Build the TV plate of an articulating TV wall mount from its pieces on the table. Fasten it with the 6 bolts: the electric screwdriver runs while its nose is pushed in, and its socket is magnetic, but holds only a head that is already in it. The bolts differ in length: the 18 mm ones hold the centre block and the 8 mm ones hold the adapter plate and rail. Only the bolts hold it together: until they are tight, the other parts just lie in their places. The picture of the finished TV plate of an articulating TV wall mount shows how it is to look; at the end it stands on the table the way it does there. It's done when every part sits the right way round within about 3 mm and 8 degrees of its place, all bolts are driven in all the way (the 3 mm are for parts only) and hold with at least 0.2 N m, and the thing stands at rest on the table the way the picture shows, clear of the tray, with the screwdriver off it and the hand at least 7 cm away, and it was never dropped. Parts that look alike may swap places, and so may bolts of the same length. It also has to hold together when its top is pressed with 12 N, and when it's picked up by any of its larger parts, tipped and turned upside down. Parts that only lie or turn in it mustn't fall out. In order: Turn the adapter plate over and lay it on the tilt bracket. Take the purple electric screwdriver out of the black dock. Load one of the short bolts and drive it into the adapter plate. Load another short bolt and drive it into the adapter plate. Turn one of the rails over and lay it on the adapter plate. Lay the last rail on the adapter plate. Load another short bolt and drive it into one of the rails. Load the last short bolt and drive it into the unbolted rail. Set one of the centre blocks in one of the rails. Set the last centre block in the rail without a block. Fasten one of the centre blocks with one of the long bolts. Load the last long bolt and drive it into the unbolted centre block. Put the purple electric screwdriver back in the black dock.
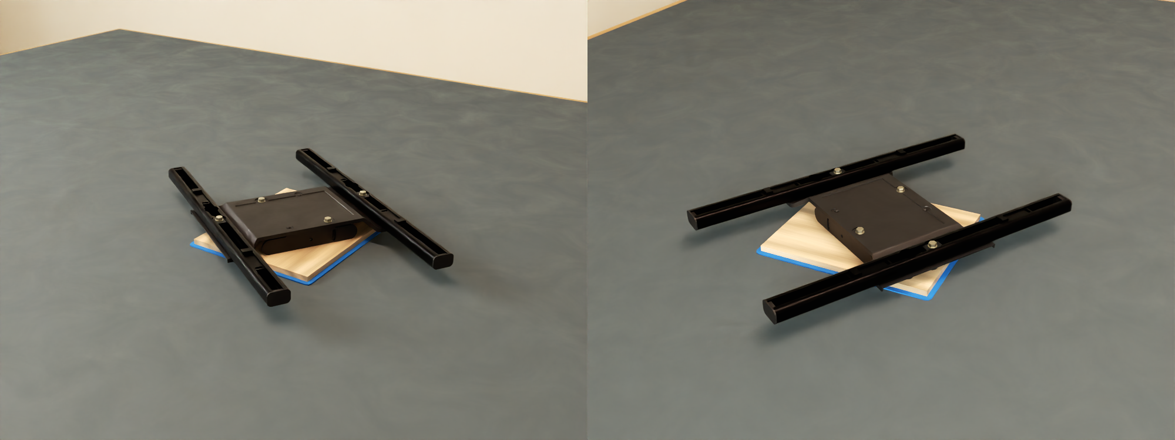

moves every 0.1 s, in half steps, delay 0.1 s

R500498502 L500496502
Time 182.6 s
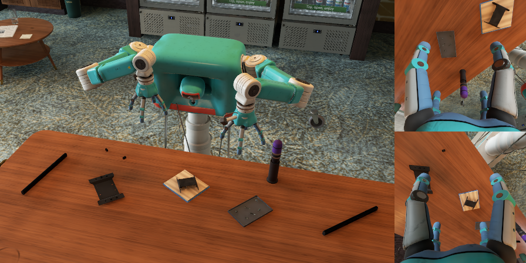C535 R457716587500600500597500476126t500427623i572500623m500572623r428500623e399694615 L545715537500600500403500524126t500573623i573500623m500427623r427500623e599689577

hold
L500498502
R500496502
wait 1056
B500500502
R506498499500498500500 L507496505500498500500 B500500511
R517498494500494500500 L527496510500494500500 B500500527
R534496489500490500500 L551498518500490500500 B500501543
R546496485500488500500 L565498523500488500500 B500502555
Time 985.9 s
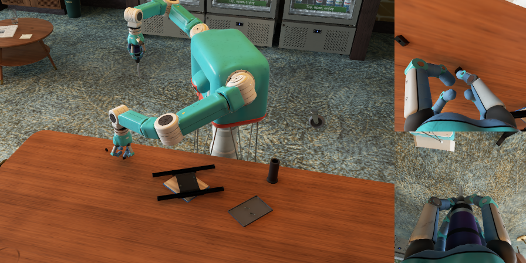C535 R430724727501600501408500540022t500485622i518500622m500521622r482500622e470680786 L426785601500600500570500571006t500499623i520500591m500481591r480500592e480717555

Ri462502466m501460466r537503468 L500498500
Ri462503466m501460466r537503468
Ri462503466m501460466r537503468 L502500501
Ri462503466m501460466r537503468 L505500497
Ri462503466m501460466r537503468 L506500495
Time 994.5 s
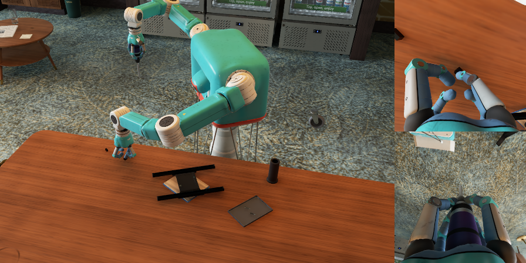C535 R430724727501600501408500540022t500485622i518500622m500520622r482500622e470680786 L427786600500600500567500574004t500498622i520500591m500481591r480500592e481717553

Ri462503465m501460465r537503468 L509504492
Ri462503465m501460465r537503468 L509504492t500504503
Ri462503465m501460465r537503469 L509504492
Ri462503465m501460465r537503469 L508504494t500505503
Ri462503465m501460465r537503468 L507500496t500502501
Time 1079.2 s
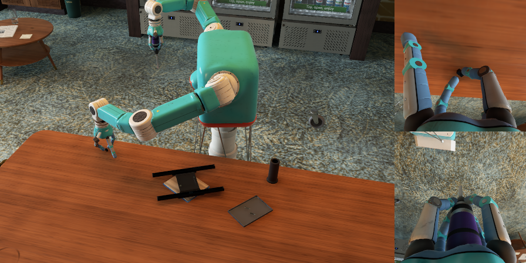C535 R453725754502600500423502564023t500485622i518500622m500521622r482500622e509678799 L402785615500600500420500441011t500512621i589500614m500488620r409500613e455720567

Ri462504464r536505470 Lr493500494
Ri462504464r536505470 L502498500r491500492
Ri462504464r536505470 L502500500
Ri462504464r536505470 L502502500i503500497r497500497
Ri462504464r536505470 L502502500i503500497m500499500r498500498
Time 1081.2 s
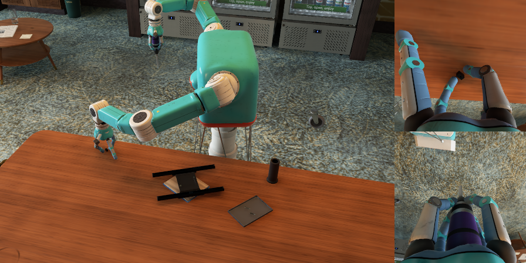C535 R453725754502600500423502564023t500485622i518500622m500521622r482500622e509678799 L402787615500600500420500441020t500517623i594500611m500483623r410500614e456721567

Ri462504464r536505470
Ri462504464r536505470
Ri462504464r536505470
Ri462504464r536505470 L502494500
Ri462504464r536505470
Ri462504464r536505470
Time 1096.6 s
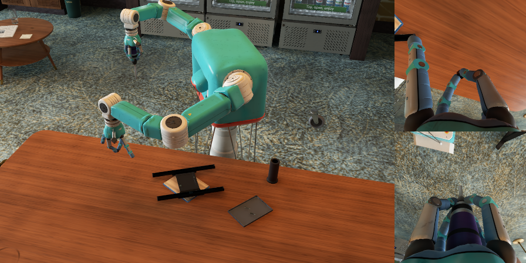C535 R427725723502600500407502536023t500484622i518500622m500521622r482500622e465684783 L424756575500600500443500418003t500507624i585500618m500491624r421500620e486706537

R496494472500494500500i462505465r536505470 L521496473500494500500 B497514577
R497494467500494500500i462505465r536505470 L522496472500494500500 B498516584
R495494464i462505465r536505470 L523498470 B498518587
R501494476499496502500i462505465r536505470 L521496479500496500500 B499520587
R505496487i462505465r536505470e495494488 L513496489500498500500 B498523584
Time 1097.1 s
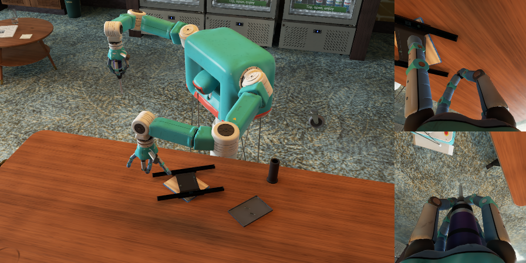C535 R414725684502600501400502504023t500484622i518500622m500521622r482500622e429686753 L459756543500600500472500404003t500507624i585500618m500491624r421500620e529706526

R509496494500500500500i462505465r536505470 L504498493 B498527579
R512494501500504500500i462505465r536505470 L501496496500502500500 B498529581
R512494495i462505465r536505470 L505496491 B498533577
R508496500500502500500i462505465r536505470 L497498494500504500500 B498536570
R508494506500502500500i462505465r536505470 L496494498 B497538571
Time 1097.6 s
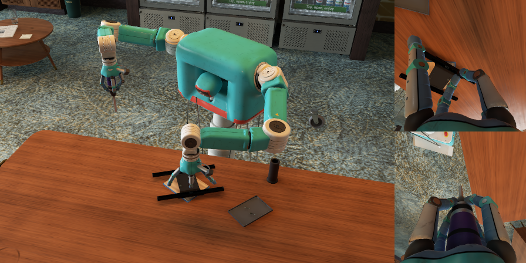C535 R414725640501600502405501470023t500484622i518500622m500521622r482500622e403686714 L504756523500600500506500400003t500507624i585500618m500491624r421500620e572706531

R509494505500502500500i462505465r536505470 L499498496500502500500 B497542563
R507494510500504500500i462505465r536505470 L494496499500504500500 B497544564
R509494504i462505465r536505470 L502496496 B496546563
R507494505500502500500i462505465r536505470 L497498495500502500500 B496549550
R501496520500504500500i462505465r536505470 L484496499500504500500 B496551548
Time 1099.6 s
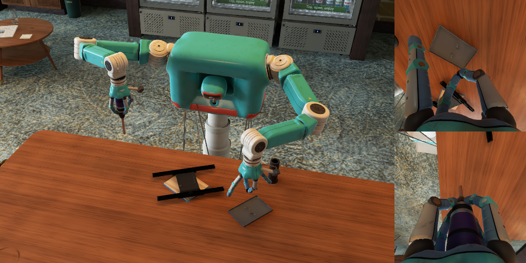C535 R429725600500600502419501441023t500484622i518500622m500521622r482500622e386682657 L552756517501600500538500407003t500507623i585500618m500491624r421500620e612705558

R499496504i462505465r536505470 L494498500500502500500
R500496500i462505465r536505470 L500498502500500500500 B500500500
Ri462505465r536505470
Ri462505465r536505470
R504494499i462505465r536505470 L505498503
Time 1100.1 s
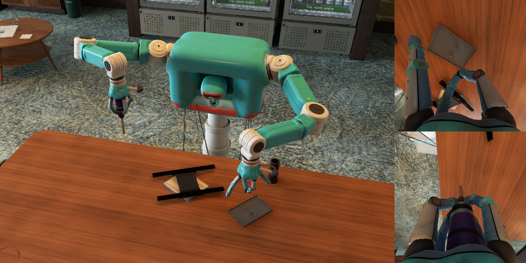C535 R429725600501600502419502442023t500484622i518500622m500521622r482500622e386682657 L551756517501600500538500407003t500507623i585500618m500491624r421500620e611705557

R503494503i462505465r536505470 L503494503
Ri462505465r536505470 L499496502
R499496502i462505465r536505470
Ri462505465m500460467r536505470 L500498500
R501494504i462505465r536505470
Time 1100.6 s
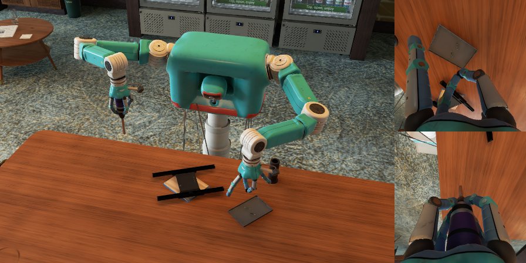C535 R429725600500600502419502442023t500484622i518500622m500521622r482500622e386682657 L552756517501600500538500407003t500507623i585500618m500491624r421500620e611705558

Ri462505465r536505470
Ri462505465r536506470
Ri462505465r536506470
Ri462505465r536506470
Ri462505465r536506470
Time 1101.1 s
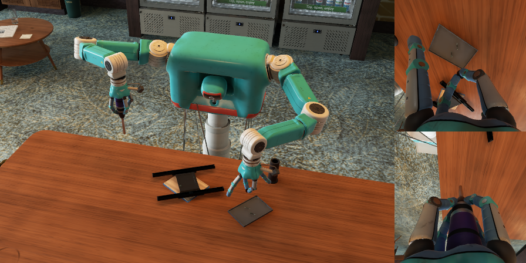C535 R429725601500600502419502442023t500484622i518500622m500521622r482500622e386682657 L552756517501600500538500407003t500507623i585500618m500491624r421500620e611705558

Ri462505465r536506470
Ri462505465r536506470
Ri462505465r536506470
Ri462505465r536506470
Ri462505465r536506470
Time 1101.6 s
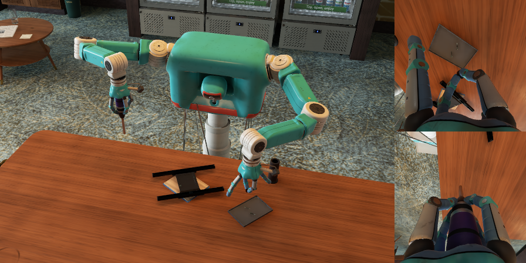C535 R429725601500600502419502442023t500484622i518500622m500521622r482500622e386682657 L552756517501600500538500407003t500507623i585500618m500491624r421500620e611705558

Ri462505465r536506470
Ri462505465r536506470
Ri462505465r536506470
Ri462505465r536506470
Ri462505465r536506470
Ri462505465r536506470
Ri462505465r536506470
Ri462505465r536506470
Ri462505465r536506470
Ri462505465r536506470
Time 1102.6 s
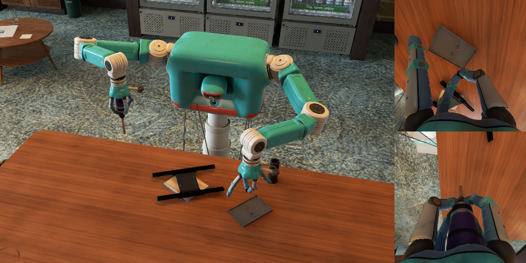C535 R429725601500600502419502442023t500484622i518500622m500521622r482500622e386682657 L552756517501600500538500407003t500507623i585500618m500491624r421500620e611705558

Ri462505465r536506470
Ri462505465r536506470
Ri462505465r536506470
Ri462505465r536506470
Ri462505465r536506470
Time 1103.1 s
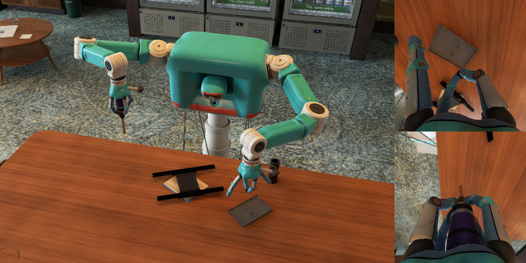C535 R429725601500600502419502442023t500484622i518500622m500521622r482500622e386682657 L552756517501600500538500407003t500507623i585500618m500491624r421500620e611705558

Ri462505465r536506470
Ri462505465r536506470
Ri462505465r536506470
Ri462505465r536506470
Ri462505465r536506470
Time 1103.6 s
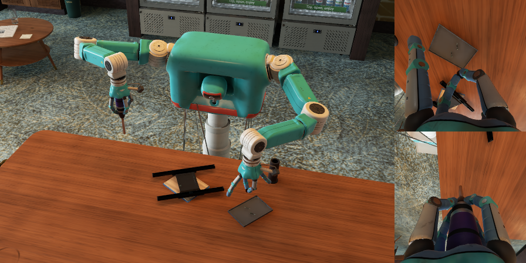C535 R429725601500600502419502442023t500484622i518500622m500521622r482500622e386682657 L552756517501600500538500407003t500507623i585500618m500491624r421500620e611705558

Ri462505465r536506470
Ri462505465r536506470
Ri462505465r536506470
Ri462505465r536506470
Ri462505465r536506470
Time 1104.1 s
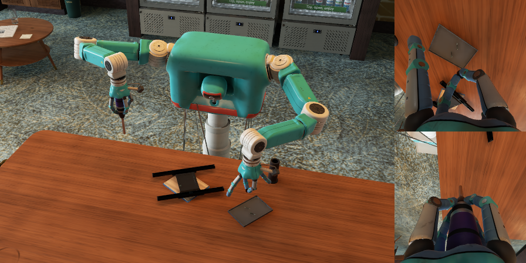C535 R429725601500600502419502442023t500484622i518500622m500521622r482500622e386682657 L552756517501600500538500407003t500507623i585500618m500491624r421500620e611705558

Ri462505465r536506470
Ri462505465r536506470
Ri462505465r536506470
Ri462505465r536506470
Ri462505465r536506470
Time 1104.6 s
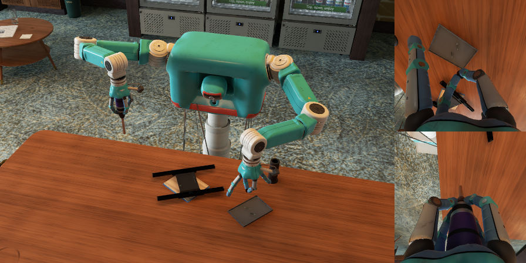C535 R429725601500600502419502442023t500484622i518500622m500521622r482500622e386682657 L552756517501600500538500407003t500507623i585500618m500491624r421500620e611705558

Ri462505465r536506470
Ri462505465r536506470
Ri462505465r536506470
Ri462505465r536506470
Ri462505465r536506470
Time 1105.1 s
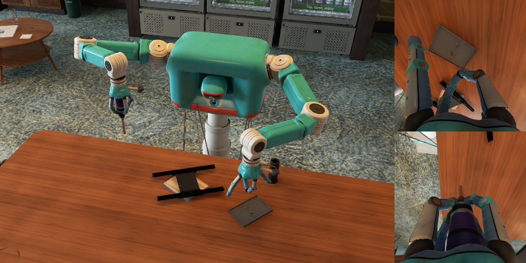C535 R429725601500600502419502442023t500484622i518500622m500521622r482500622e386682657 L552756517501600500538500407003t500507623i585500618m500491624r421500620e611705558

Ri462505465r536506470
Ri462505465r536506470
Ri462505465r536506470
Ri462505465r536506470
Ri462505465r536506470
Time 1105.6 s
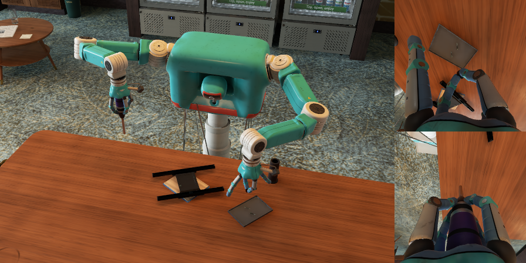C535 R429725601500600502419502442023t500484622i518500622m500521622r482500622e386682657 L552756517501600500538500407003t500507623i585500618m500491624r421500620e611705558

Ri462505465r536506470
Ri462505465r536506470
Ri462505465r536506470
Ri462505465r536506470
Ri462505465r536506470
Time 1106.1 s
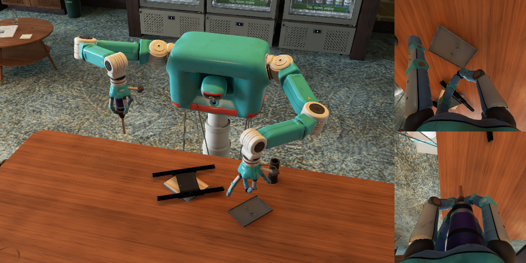C535 R429725601500600502419502442023t500484622i518500622m500521622r482500622e386682657 L552756517501600500538500407003t500507623i585500618m500491624r421500620e611705558

Ri462505465r536506470
Ri462505465r536506470
Ri462505465r536506470
Ri462505465r536506470
Ri462505465r536506470
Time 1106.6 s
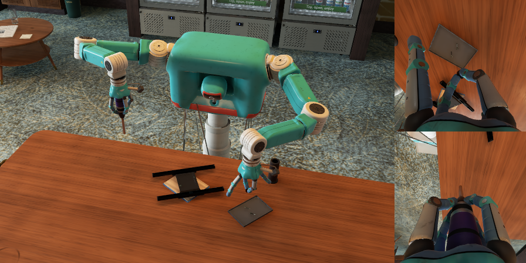C535 R429725601500600502419502442023t500484622i518500622m500521622r482500622e386682657 L552756517501600500538500407003t500507623i585500618m500491624r421500620e611705558

Ri462505465r536506470
Ri462505465r536506471
Ri462505465r536506471 L499496504
Ri462505465r536506470 L489496513
Ri462505465r536506470 L474496527500502502500
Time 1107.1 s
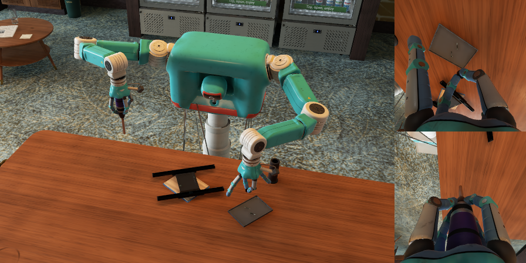C535 R429725601500600502419502442023t500484622i518500622m500521622r482500622e386682657 L551756518501600500538500407003t500507623i585500618m500491624r421500620e611705558

Ri462505465r536506471 L454496545500504502500
Ri462505465r536506471 L441496559500506500500
Ri462505465r536506471 L430494567500506500500
Ri462505465r536506471 L427496570500506500500
Ri462505465r536506471 L428498572500506500500
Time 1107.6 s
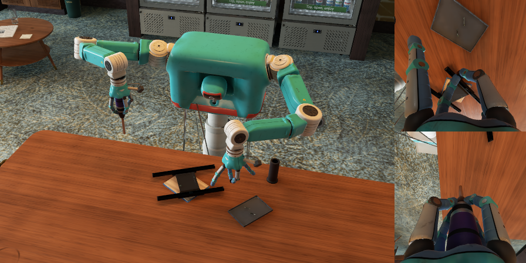C535 R429725601500600502419502442023t500484622i518500622m500521622r482500622e386682657 L536756532500600500534500406003t500507623i585500618m500491624r421500620e605707557

Ri462505465r536506471 L428498574500506500500
Ri462505465r536506471 L430496572500506500500
Ri462505465r536506471 L427498570500508500500
Ri462505465r536506471 L429504570500508502500
Ri462505465r536506471 L430514572500506502500
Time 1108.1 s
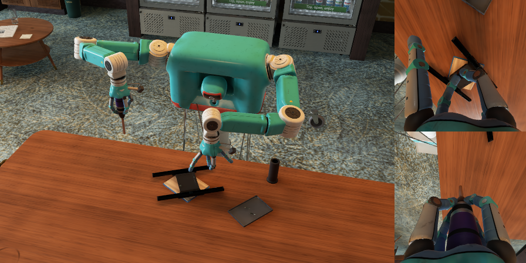C535 R429725601500600502419502442023t500484622i518500622m500521622r482500622e386682657 L516756551500600500527500404003t500507623i585500618m500491624r421500620e590709557

Ri462505465r536506471 L431522569500506500500
Ri462505465r536506471 L432528567500506500500
Ri462505465r536506471 L434534564500506500500
Ri462505465r536506471 L439536561500506500500
Ri462505465r536506471 L456546546
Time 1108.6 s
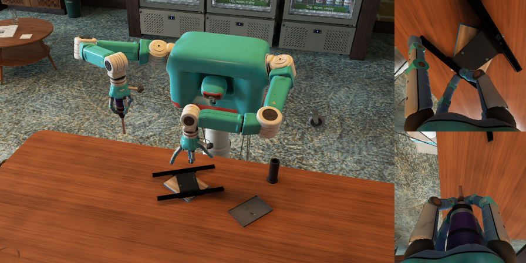C535 R429725601500600502419502442023t500484622i518500622m500521622r482500622e386682657 L498765569501600500522500402003t500507623i585500618m500491624r421500620e571713562

Ri462505465r536506471 L476554527500502502500
Ri462505465r536506471 L491550513
Ri462505465r536506471 L499540504
Ri462505465r536506471 L500520502
Ri462505465r536506471
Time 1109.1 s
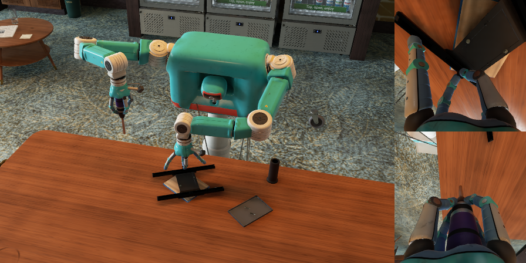C535 R429725601500600502419502442023t500484622i518500622m500521622r482500622e386682657 L493778574500600501520501402003t500507623i585500618m500491624r421500620e565720567

Ri462505465r536506471
Ri462505465r536506471
Ri462505465r536506471
Ri462505465r536506471
Ri462505465r536506471
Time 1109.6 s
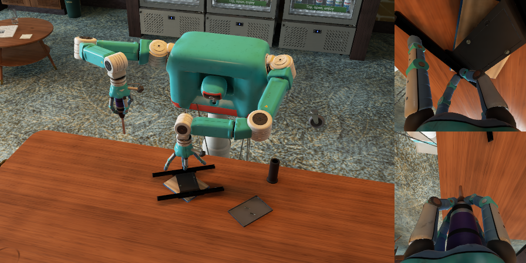C535 R429725601500600502419502442023t500484622i518500622m500521622r482500622e386682657 L493778574500600501520501402003t500507623i585500618m500491624r421500620e565720567

Ri462505465r536506471
Ri462505465r536506471
Ri462505465r536506471
Ri462505465r536506471
Ri462506465r536506471
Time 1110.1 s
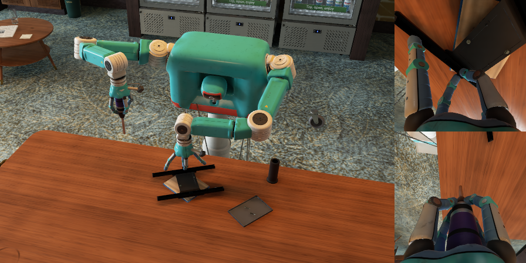C535 R429725601500600502419502442023t500484622i518500622m500521622r482500622e386682657 L493778574500600501520501402003t500507623i585500618m500491624r421500620e565720567

Ri462506465r536506471
Ri462506465r536506471
Ri462506465r536506471
Ri462506465r536506471
Ri462506465r536506470
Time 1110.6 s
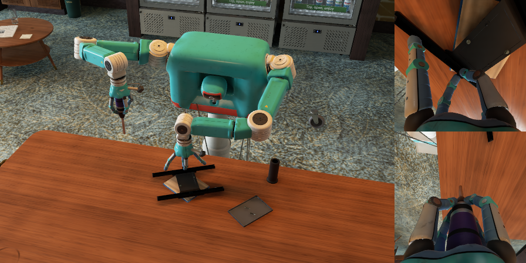C535 R429725601500600502419502442023t500484622i518500622m500521622r482500622e386682657 L493778574500600501520501402003t500507623i585500618m500491624r421500620e565720567

Ri462506465r536506470
Ri462506465r536506470
Ri462506465r536506471
Ri462506465r536506471
Ri462506465r536506470
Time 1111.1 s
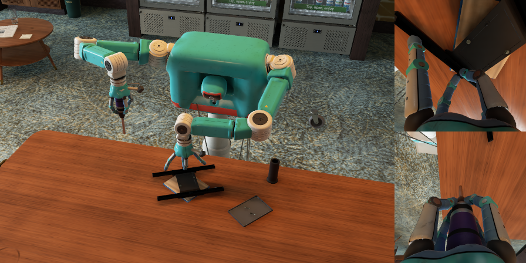C535 R429725601500600502419502442023t500484622i518500622m500521622r482500622e386682657 L493778574500600501520501402003t500507623i585500618m500491624r421500620e565720567

Ri462506465r536506470
Ri462506465r536506470
Ri462506465r536506470
Ri462506465r536506470
Ri462506465r536506470
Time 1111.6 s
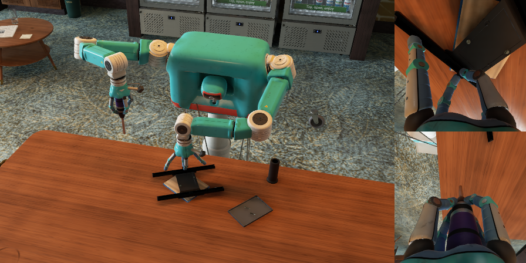C535 R429725601500600502419502442023t500484622i518500622m500521622r482500622e386682657 L493778574500600501520501402003t500507623i585500618m500491624r421500620e565720567

Ri462506465r536506470
Ri462506465r536506470
Ri462506466r536506471
Ri462506466r536506471
Ri462506465r536506470
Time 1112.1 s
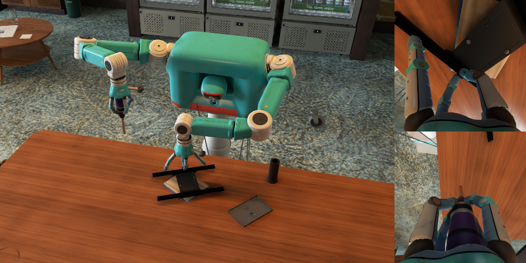C535 R429725601500600502419502442023t500484622i518500622m500521622r482500622e386682657 L493778574500600501520501402003t500507623i585500618m500491624r421500620e565720567

Ri462506465r536506470
Ri462506466r536506471
Ri462506466r536506471
Ri462506466r536506471
Ri462506466r536506471
Ri462506466r536506471
Ri462506466r536506471
Ri462506466r536506471
Ri463506466r536506471
Ri463506466r536506471
Ri462506466r536506471
Ri462506466r536506471
Ri463506466r536506471
Ri463506466r536506471
Ri463506466r536506471
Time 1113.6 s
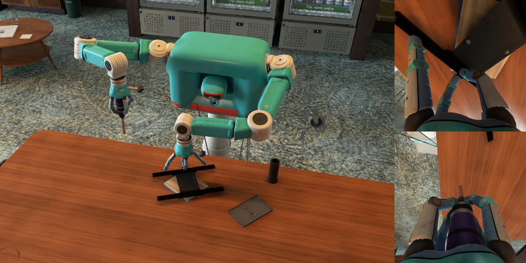C535 R429725601500600502419502442023t500484622i518500622m500521622r482500622e386682657 L493778574500600501520501402003t500507623i585500618m500491624r421500620e565720567

Ri462506466r536506471
Rt500521486i462506466r536506471
Ri463506466r536506471
Ri463506466r536506471
Ri463506466r536506471
Ri463506466r536506471
Ri463506466r536506471
Ri463506466r536506471
Ri463506466r536506471
Ri463506466r536507471
Ri463506466r536507471
Ri463506466r536507471
Ri463506466r536507471
Ri463506466r536507471
Ri463506466r536507471
Ri463506466r536507471
Ri463506466r536507471
Ri463506466r536507471
Ri463506466m500460466r536507471
Ri463506466r536507471 L500498500
Ri463506466r536507471 L500502500498500499500
Ri463506466r536507471 L500502502
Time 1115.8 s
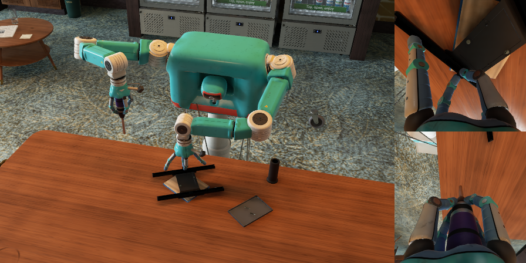C535 R429725601500600502419502442023t500484622i518500622m500521622r482500622e386682657 L493778574500600501520501402003t500507623i585500618m500491624r421500620e565720567

Ri463506466r536507471
Ri463506466r536507471
Ri463506466r536507471
Ri463506466r536507471
Ri463506466r536507471
Ri463506466r536507471
Ri463506466r536507471
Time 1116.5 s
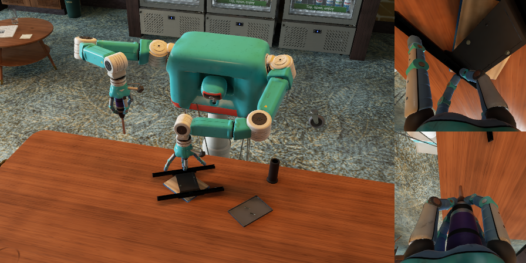C535 R429725601500600502419502442023t500484622i518500622m500521622r482500622e386682657 L493779574501600500520500402003t500507623i585500618m500491624r421500620e564721567

Ri463506466r536507471
Ri463506466r536507471
Ri463506466r536507471 L500498502
Ri463506466r536507471 L500500502
Ri463506466r536507471 L502500501
Ri463506466r536507471
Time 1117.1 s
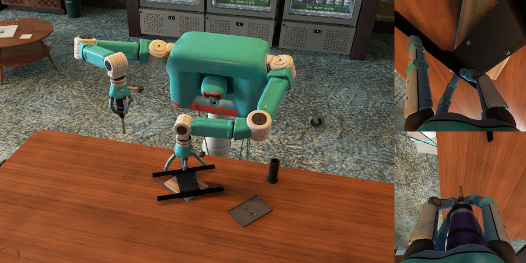C535 R429725601500600502419502442023t500484622i518500622m500521622r482500622e386682657 L493779574501600500520500402003t500507623i585500618m500491624r421500620e564721568

Ri463506466r536507471 L500498502
Ri463506466r536507471 L500500502
Ri463506466r536507471 L500500502
Ri463506466r536507471 L500498502
Ri463506466r536507471
